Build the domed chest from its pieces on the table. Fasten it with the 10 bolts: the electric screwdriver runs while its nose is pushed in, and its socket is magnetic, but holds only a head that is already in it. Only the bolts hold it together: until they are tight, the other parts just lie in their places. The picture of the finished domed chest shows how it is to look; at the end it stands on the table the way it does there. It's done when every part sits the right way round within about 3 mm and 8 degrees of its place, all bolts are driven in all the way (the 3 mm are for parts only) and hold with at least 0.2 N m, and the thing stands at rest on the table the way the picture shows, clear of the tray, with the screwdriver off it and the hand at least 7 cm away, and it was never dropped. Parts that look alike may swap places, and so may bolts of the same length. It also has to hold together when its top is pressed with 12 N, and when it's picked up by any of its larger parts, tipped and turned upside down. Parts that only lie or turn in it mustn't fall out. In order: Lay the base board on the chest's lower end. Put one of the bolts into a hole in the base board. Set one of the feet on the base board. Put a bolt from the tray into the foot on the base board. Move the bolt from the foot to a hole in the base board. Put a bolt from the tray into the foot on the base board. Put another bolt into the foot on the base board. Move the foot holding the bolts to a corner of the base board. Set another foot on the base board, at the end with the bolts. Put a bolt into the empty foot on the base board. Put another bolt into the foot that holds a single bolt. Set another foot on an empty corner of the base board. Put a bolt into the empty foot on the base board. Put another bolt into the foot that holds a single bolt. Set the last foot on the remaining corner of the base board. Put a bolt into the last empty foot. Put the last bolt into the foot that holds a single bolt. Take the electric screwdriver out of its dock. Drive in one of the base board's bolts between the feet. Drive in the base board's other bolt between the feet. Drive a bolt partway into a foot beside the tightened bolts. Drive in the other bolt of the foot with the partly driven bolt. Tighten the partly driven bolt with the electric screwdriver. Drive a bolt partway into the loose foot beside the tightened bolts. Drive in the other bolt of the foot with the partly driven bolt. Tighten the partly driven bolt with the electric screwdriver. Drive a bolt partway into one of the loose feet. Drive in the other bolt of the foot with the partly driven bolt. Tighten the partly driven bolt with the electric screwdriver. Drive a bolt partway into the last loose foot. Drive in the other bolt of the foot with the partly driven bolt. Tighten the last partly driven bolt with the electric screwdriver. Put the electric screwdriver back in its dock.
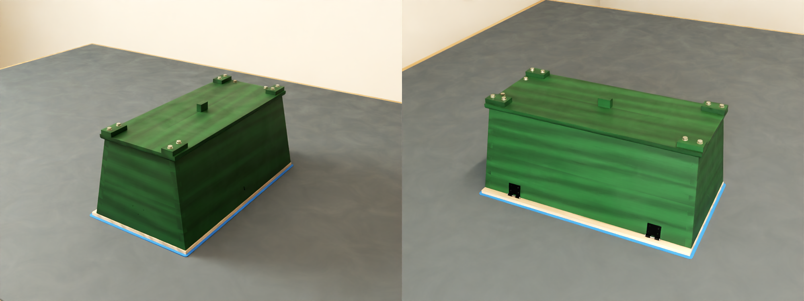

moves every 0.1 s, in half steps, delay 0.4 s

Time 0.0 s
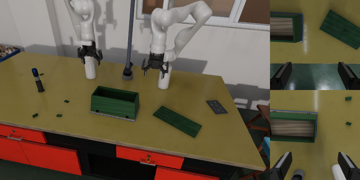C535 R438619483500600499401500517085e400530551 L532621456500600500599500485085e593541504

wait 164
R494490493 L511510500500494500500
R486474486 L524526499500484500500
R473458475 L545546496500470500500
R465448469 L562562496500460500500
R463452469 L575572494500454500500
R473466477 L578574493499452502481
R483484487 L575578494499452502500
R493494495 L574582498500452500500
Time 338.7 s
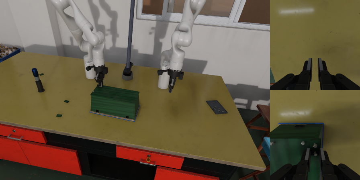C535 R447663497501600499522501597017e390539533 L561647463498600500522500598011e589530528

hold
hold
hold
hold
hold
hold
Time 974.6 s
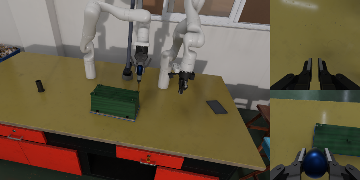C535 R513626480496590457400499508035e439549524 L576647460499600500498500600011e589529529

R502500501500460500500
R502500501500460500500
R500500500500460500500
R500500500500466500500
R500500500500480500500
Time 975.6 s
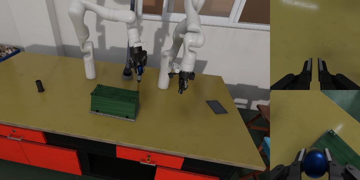C535 R514626481523590463416500446035e417548518 L576647460499600500498500600011e589529529

hold
hold
hold
hold
hold
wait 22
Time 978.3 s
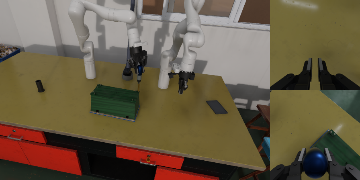C535 R514626481523590463415500447035e417548518 L576647460499600500498500600011e589529529

hold
hold
hold
R500504500
R500506500
R500510500
R497514501
hold
R498510499
R501510498
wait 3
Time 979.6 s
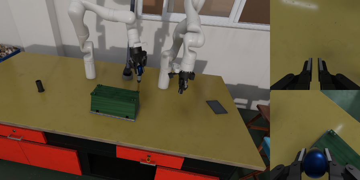C535 R514627481523590463415500447035e417548518 L576647460499600500498500600011e589529529

R500512500
hold
hold
hold
hold
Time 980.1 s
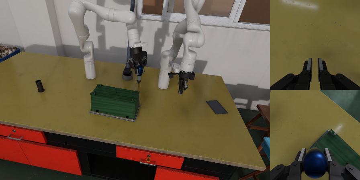C535 R514627481523590463415500447035e417548518 L576647460499600500498500600011e589529529

hold
hold
hold
hold
R498510499
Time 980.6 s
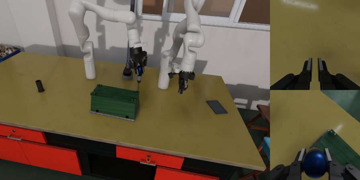C535 R514627481523590463415499447035e418548518 L576647460499600500498500600011e589529529

hold
hold
R498510499
hold
hold
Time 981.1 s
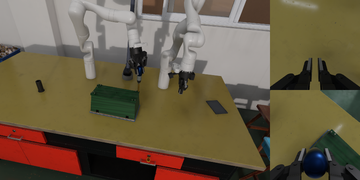C535 R514627481523590463415500447035e417548518 L576647460499600500498500600011e589529529

R498510499
hold
R500512500
hold
hold
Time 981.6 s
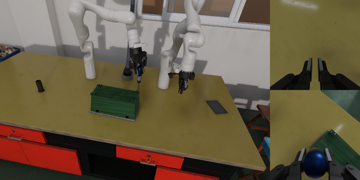C535 R514628481523590463415500447035e417548518 L576647460499600500498500600011e589529529

hold
hold
R500512500
hold
hold
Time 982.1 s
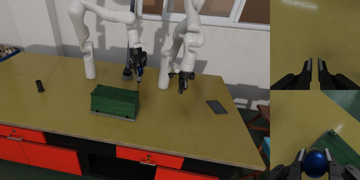C535 R514628481523590463415499447035e417548518 L576647460499600500498500600011e589529529

R498512499
hold
R500512500
hold
hold
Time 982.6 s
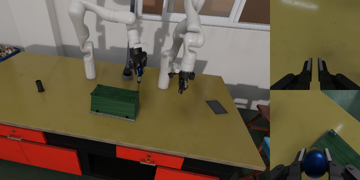C535 R514628481523590463415499447035e417548518 L576647460499600500498500600011e589529529

hold
hold
hold
hold
R500504500
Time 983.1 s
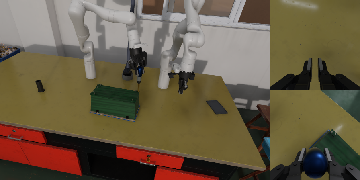C535 R514628481523590463415499447035e417548518 L576647460499600500498500600011e589529529

R500500500
R500498500
R500500500
hold
hold
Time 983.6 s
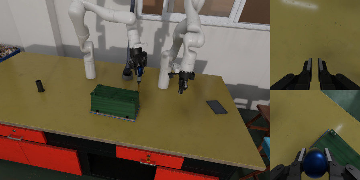C535 R514628481523590463415499447035e418548518 L576647460499600500498500600011e589529529

hold
hold
hold
hold
hold
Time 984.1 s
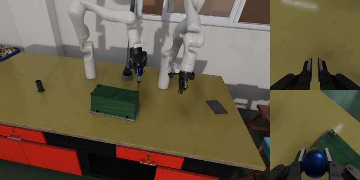C535 R514627481523590463415500447035e417548518 L576647460499600500498500600011e589529529

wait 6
R500498500
R497480501
R493462502
R481454505
R474470507
R480488503
hold
hold
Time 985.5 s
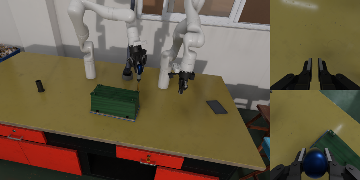C535 R513623481523590463415500447035e416547519 L576647460499600500498500600011e589529529

hold
hold
hold
hold
hold
hold
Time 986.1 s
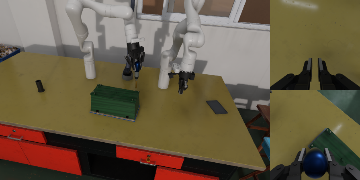C535 R510621482523590463415500447035e413545521 L576647460499600500498500600011e589529529

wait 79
R500500500
R498510499
R498518499e497508490
R498520499
R500514500
R500510500
R500508500
R499502502
hold
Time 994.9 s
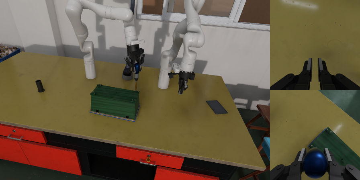C535 R509624482523590463415500447035e413546520 L576647460499600500498500600011e589529529

R500500500
hold
R500500500
R500502500
hold
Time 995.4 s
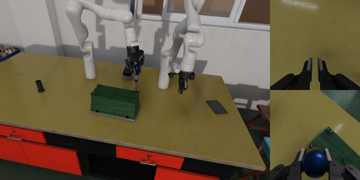C535 R509626482523590463415500447035e413546519 L576647460499600500498500600011e589529529

R500504500
hold
hold
hold
hold
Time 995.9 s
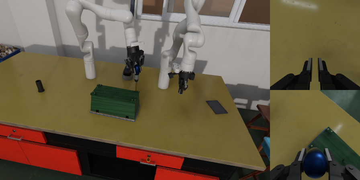C535 R510626482523590463415500447035e413546519 L576647460499600500498500600011e589529529

hold
hold
hold
hold
hold
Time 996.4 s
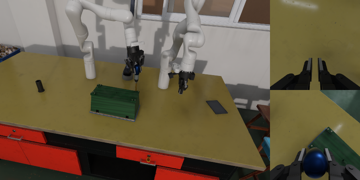C535 R510626482523590463415500447035e413546519 L576647460499600500498500600011e589529529

hold
hold
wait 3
R500506500
R499510502
R497514501
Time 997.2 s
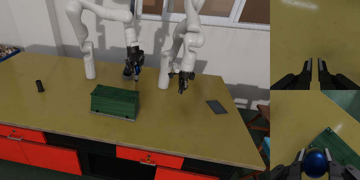C535 R510626482523590463415500447035e413546519 L576647460499600500498500600011e589529529

R497516501
R498516499
hold
hold
hold
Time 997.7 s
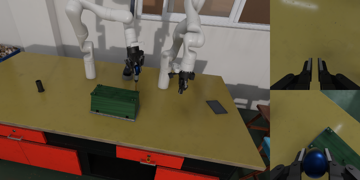C535 R509627482523590463415499447035e413546520 L576647460499600500498500600011e589529529

R497510501
hold
R498512499
hold
hold
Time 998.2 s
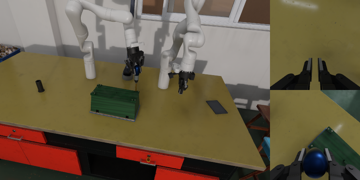C535 R510627482523590463415500447035e413547519 L576647460499600500498500600011e589529529

hold
hold
R498510499
hold
hold
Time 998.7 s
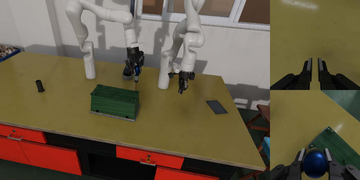C535 R510628482523590463415499447035e413547519 L576647460499600500498500600011e589529529

hold
hold
R497512501
hold
hold
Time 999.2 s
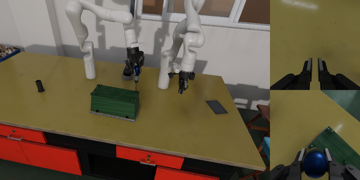C535 R510628482523590463415500447035e413547519 L576647460499600500498500600011e589529529

hold
hold
hold
hold
hold
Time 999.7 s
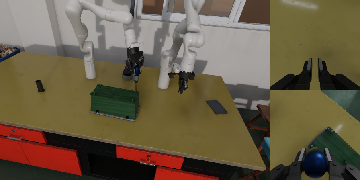C535 R509628482523590463415500447035e413546519 L576647460499600500498500600011e589529529

R498508499
R498502499
R500500500
R498502499
hold
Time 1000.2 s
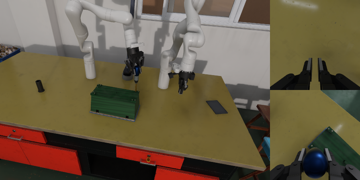C535 R510628482523590463415500447035e413547519 L576647460499600500498500600011e589529529

hold
hold
hold
hold
hold
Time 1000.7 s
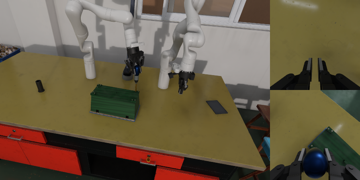C535 R510627482523590463415500447035e413547519 L576647460499600500498500600011e589529529

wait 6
R500502500
R498490499
R497474497500502500500
R493462478500516500500
R490460453499532502500
R484480436501542503500
R483484427500546500500
R484488430498548499500
R483492432498548499500e549522484
R486494441498540499500
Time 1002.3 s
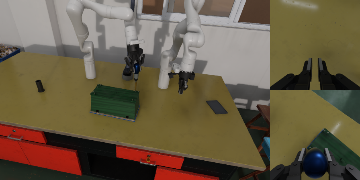C535 R508622477518590461410500456035e416546521 L576647460499600500498500600011e589529529

R489496455497530501500
R497496475497518501500
R499498491
hold
R499500502
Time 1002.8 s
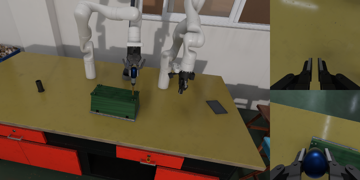C535 R504620459502591458400500496035e427550517 L576647460499600500498500600011e589529529

hold
R499500502
hold
hold
hold
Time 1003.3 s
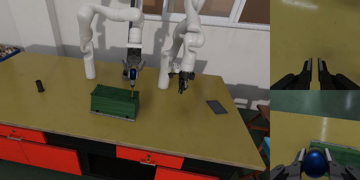C535 R503620456498590457400500504035e430552517 L576647460499600500498500600011e589529529

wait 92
R500502500
R501510498
R501520498
R501522498
R501516498
R500508500
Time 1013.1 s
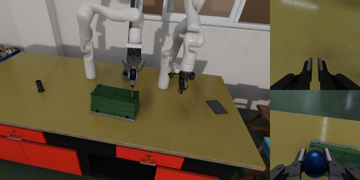C535 R503620456498590457400500504035e430552517 L576647460499600500498500600011e589529529

R500504500
R500502500
hold
R499502502
R500502500
